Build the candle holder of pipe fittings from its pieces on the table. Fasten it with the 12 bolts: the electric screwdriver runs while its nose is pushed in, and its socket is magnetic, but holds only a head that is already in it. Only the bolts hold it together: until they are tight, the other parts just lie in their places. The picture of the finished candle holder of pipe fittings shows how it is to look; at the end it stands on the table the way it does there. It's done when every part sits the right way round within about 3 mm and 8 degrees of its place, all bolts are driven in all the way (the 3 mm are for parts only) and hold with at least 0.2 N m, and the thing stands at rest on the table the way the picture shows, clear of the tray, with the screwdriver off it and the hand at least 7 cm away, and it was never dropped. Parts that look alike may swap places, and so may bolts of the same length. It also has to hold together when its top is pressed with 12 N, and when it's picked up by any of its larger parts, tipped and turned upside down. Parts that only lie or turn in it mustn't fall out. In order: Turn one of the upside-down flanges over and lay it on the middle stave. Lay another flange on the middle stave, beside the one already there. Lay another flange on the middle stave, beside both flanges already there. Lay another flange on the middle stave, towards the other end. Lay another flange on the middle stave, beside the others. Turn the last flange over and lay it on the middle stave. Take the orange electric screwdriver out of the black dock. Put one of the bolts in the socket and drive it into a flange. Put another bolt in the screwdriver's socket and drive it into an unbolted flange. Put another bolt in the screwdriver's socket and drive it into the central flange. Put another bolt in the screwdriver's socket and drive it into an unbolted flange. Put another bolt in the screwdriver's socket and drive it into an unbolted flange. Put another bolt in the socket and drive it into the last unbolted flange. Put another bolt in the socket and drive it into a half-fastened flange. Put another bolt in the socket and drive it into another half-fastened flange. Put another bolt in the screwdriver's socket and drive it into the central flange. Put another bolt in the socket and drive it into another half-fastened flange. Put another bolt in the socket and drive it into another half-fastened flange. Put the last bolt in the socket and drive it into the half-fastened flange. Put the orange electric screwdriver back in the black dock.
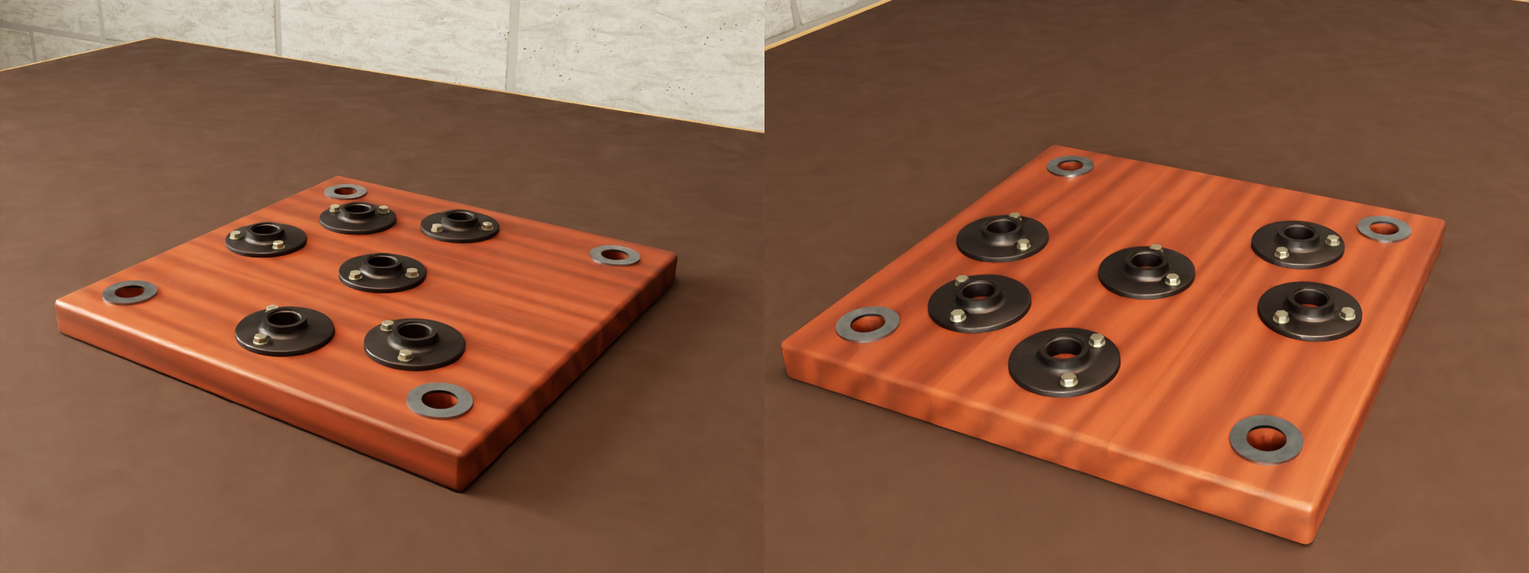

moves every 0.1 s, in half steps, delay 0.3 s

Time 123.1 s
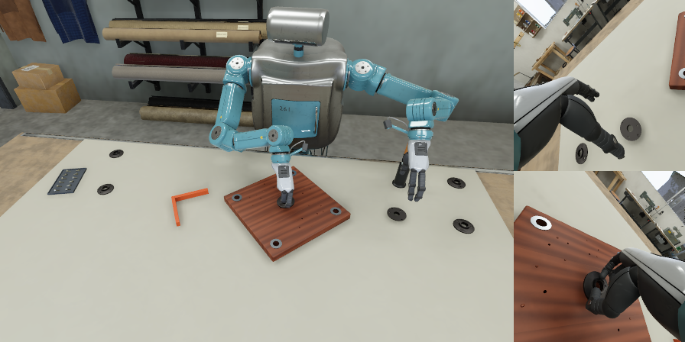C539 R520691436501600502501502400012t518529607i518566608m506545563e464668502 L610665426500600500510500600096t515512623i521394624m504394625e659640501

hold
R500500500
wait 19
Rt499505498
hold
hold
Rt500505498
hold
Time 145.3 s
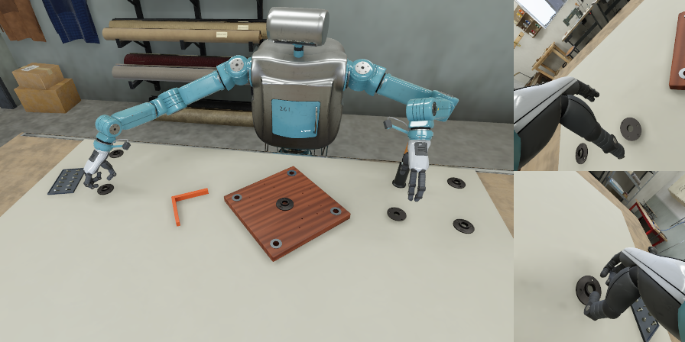C539 R351694468501600501435501424021t517522607i517572608m506543575e410649542 L610665426500600500510500600096t515512623i521394624m504394625e659640501

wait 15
R500502500
R500508500
R500514500501500498500
R501516498
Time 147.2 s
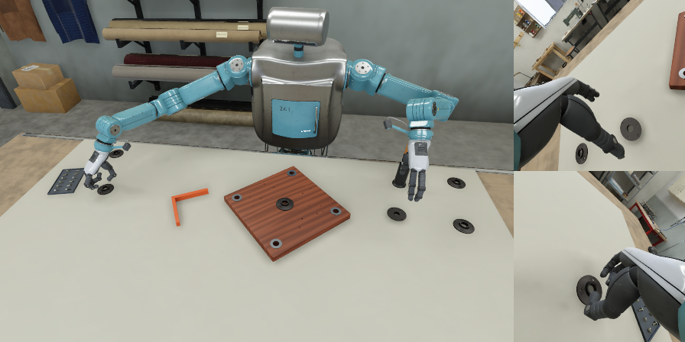C539 R351695468501600501435501424021t517522607i517572608m506543575e410649542 L610665426500600500510500600096t515512623i521394624m504394625e659640501

R501518498
R500518500
R500516500
R500510500
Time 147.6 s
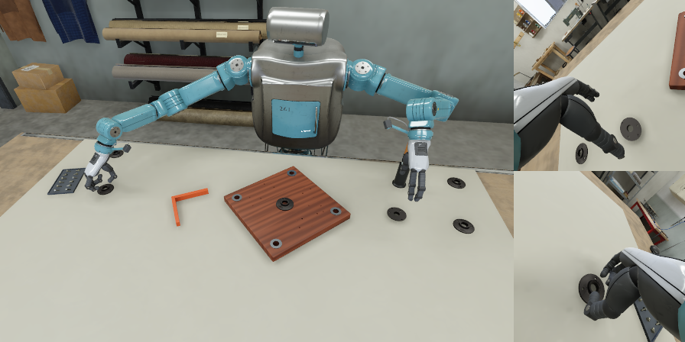C539 R351697468502600501435502424021t517522607i517572608m506543575e410650542 L610665426500600500510500600096t515512623i521394624m504394625e659640501

R500506500
hold
hold
Rt500504500i500496500
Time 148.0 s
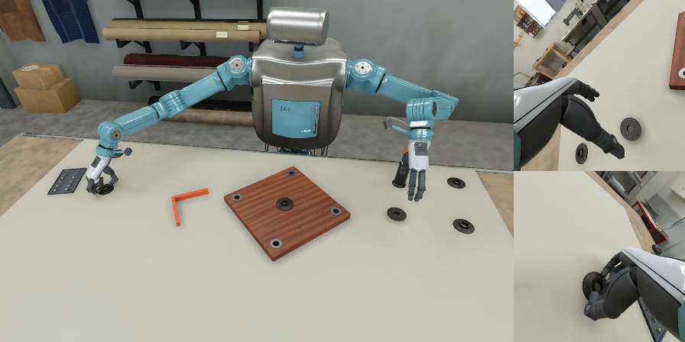C539 R351700467502600501435502424021t517522607i517572608m506543575e411651541 L610665426500600500510500600096t515512623i521394624m504394625e659640501

Rt501509500i501491500
Rt500504499i500499499
Rt500503499i500498499m500500498
Rt500503498i501497498m500500497
Rm500500497
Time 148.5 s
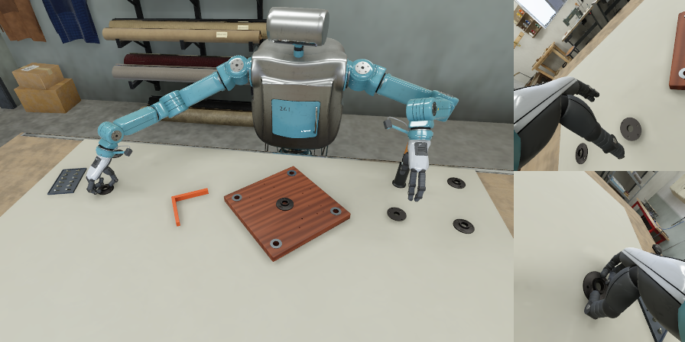C539 R351701467501600501435502424016t517525607i517569608m506543575e411651541 L610665426500600500510500600096t515512623i521394624m504394625e659640501

Rt501504499i501496499m500500497
Ri500495499m500500497
Rt500505499m500500497
Rm500500497
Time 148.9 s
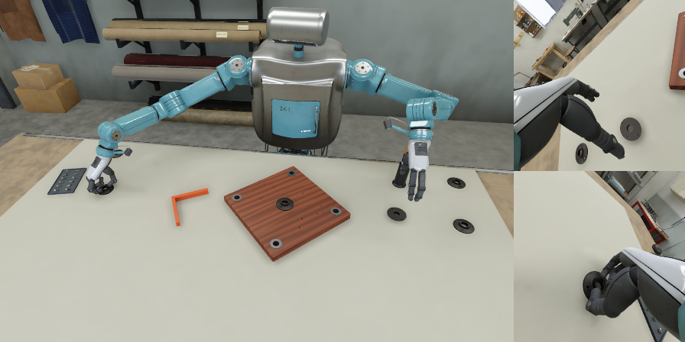C539 R351701468501600501435502424012t517528606i518567607m506543572e411651541 L610665426500600500510500600096t515512623i521394624m504394625e659640501

Ri501495498m500500497
Rm500500497
Rm500500497
Rm500500497
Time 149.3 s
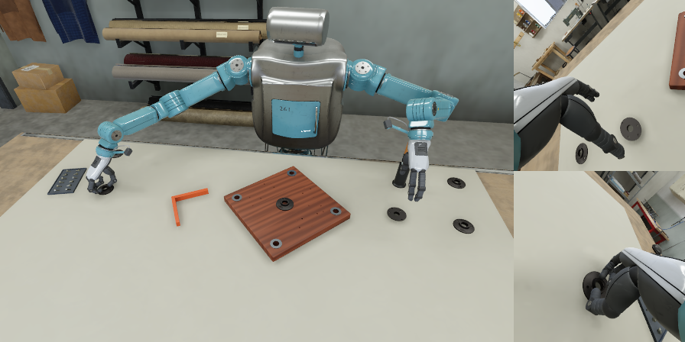C539 R351700467501600501435502424012t517528606i517566608m506543568e411651541 L610665426500600500510500600096t515512623i521394624m504394625e659640501

Rm500501498
Rm500501498
hold
Rm500501499
